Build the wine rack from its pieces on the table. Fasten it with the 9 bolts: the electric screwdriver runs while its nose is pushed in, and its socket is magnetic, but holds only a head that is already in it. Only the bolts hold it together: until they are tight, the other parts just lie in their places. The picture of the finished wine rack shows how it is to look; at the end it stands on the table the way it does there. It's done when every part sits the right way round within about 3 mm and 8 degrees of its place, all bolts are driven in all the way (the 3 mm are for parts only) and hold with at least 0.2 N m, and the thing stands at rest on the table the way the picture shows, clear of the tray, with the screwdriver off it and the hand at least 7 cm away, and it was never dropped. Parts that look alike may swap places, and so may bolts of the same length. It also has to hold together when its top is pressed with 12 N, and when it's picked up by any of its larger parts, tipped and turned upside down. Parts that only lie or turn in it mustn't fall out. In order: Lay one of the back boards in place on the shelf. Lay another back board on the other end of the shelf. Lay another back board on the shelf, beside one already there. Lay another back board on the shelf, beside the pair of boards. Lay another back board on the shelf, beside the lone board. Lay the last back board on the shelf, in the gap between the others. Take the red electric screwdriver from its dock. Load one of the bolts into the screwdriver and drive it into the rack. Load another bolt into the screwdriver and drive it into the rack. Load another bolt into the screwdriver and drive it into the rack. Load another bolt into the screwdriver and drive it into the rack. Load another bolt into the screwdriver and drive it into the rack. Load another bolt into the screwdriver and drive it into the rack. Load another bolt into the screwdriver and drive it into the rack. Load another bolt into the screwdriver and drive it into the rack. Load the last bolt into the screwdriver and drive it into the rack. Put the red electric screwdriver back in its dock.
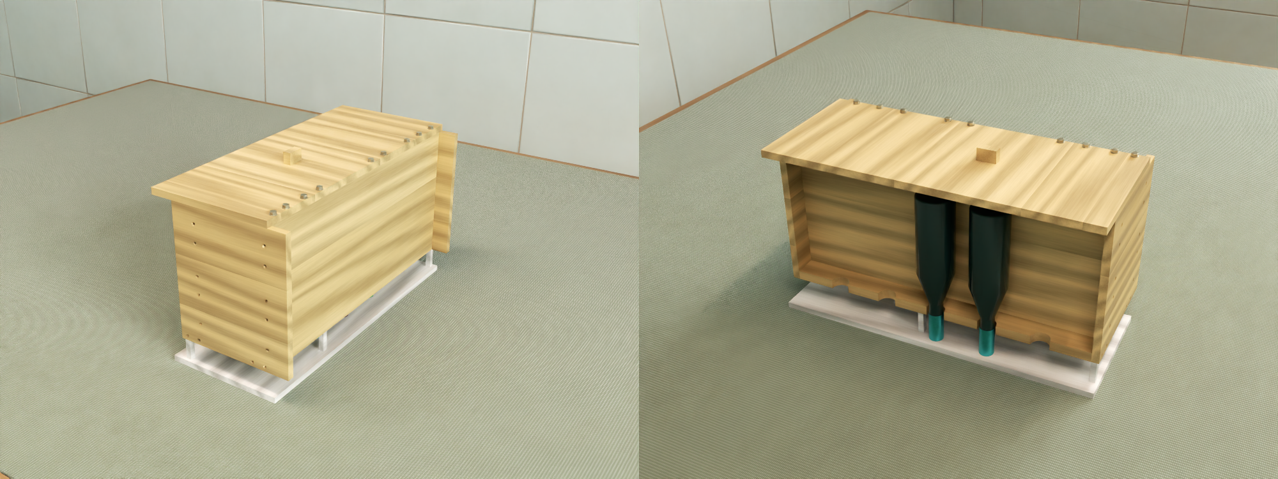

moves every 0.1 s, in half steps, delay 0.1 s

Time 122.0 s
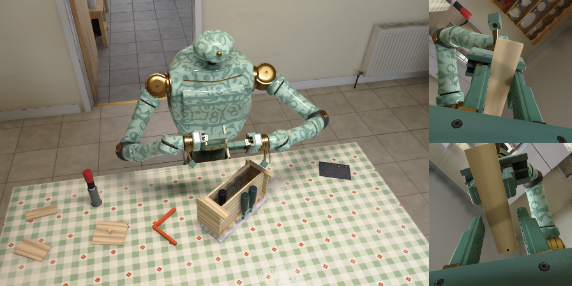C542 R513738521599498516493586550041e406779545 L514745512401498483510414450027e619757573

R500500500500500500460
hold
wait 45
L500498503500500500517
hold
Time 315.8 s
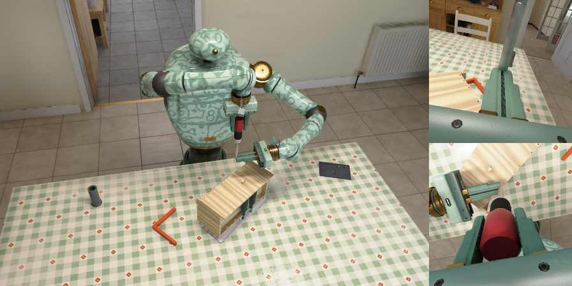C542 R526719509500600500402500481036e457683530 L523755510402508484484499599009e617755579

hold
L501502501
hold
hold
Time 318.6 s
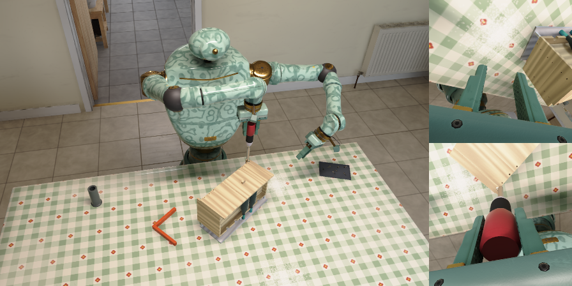C542 R540742532501600500402501481036e466696526 L606793546452587490453465419034e632725624

L585548545537432473505
L591548545533430471500
L592548544529428472500
L594550545523428472500e496502514
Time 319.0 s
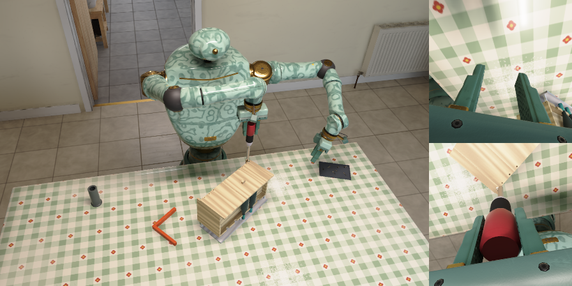C542 R540742532501600500402501481036e466696526 L623802555472596493491490401039e631723628

L585556542519428470504
L562562528515432471500
L539560517510444475500
L518550508505466485500
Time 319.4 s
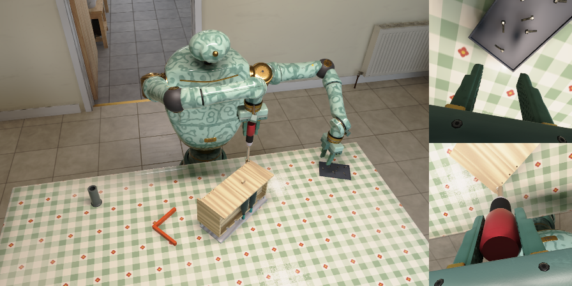C542 R540742532501600500402501481036e466697526 L640816564496600498545500410043e631725627

L505534503502484493500
L500516503
L499504501500500497500
hold
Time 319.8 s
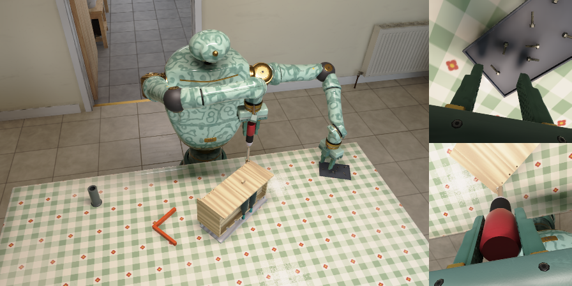C542 R540742532501600500402501481036e466697526 L641820564499600498551499414043e632727625

hold
hold
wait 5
R499498499
R496502496
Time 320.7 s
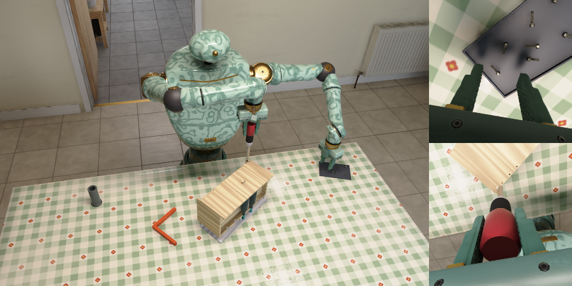C542 R540742532501600500402501481036e466697526 L641820564500600498551499414043e632727625

R495504494
R496506496
R497504497
R497502497
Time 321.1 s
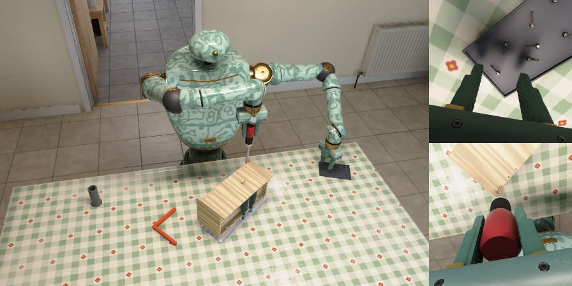C542 R540744530501600500402501481036e465698525 L641820564500600498551499414043e632727625

R496500498
R497500500
R499500501
R499502501
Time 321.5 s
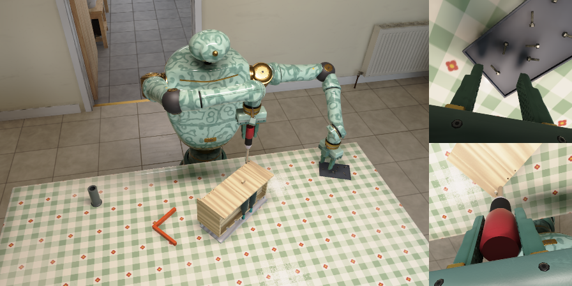C542 R539745530501600500402501481036e465698525 L641820564500600498551499414043e632727625

R499502501
R499504501
R499508501
R500496500
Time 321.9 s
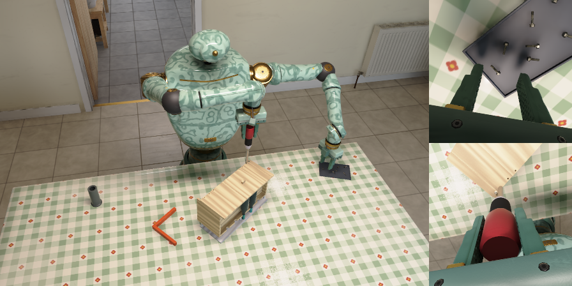C542 R539745530501600500402501481036e465699525 L641820564500600498551499414043e632727625

R500494500
R499498501
hold
hold
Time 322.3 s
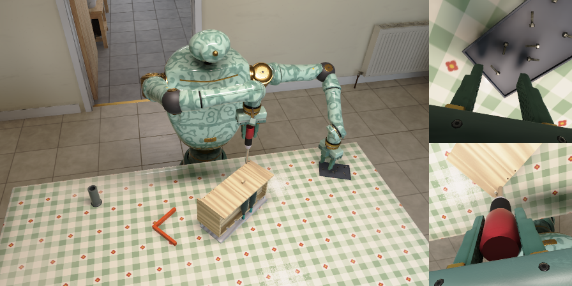C542 R539745530501600500402501481036e465698525 L641820564500600498551499414043e632727625

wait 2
R500498503
R501500504
R501500504
R501500504
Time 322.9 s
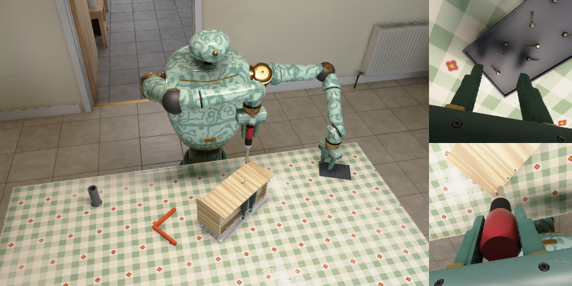C542 R539745530500600500402500481036e465699525 L641820564500600498551499414043e632727625

hold
hold
hold
R497498500
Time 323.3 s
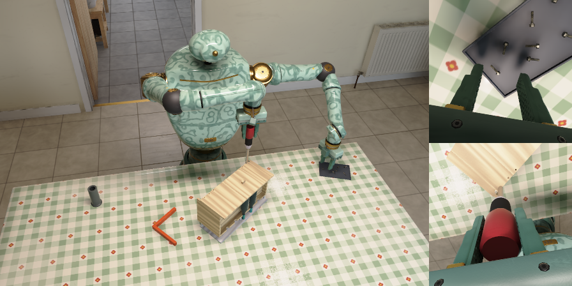C542 R539745531500600500402500481036e465699525 L641820564500600498551499414043e632727625

R497500500
R497502500
R499504501
R500504500
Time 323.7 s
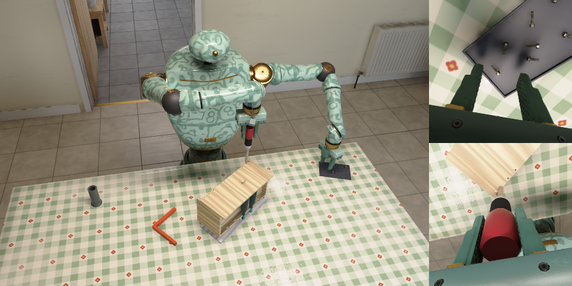C542 R539746530501600500402501481036e465699525 L641820564500600498551499414043e632727625

R500504500
R499502501
R499500501
hold
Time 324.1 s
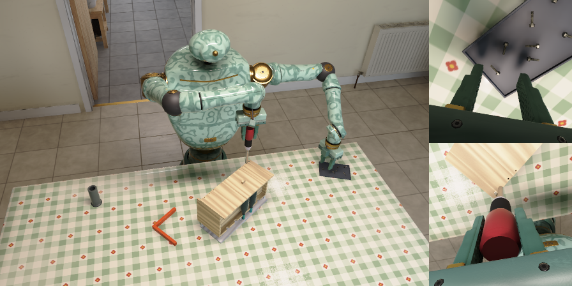C542 R539747530501600500402501481036e465700524 L641820564500600498551499414043e632727625

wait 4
R499502501
R499504501
R499506501
hold
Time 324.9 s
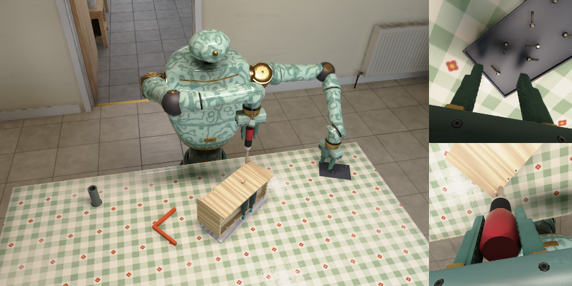C542 R539747530501600500402501481036e465700524 L641820564500600498551499414043e632727625

hold
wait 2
R499506501
hold
R500508500
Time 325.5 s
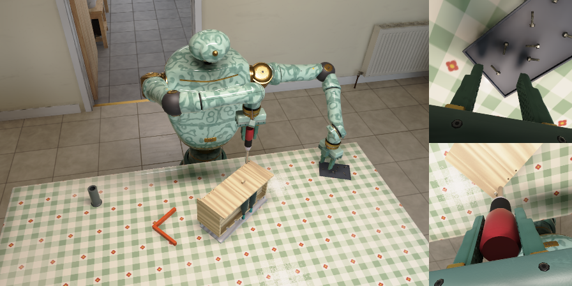C542 R539747530501600500402501481036e465700524 L641820564500600498551499414043e632727625

hold
hold
R499506501
R499508501
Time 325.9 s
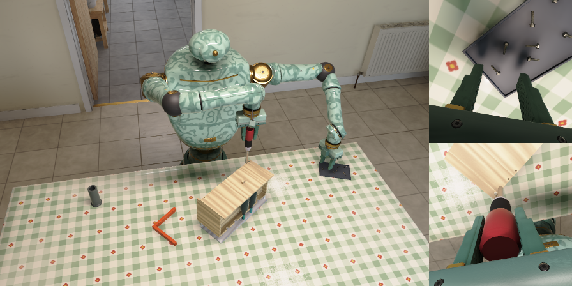C542 R539748530501600500402501481036e465700524 L641820564500600498551499414043e632727625

hold
hold
hold
R499508501
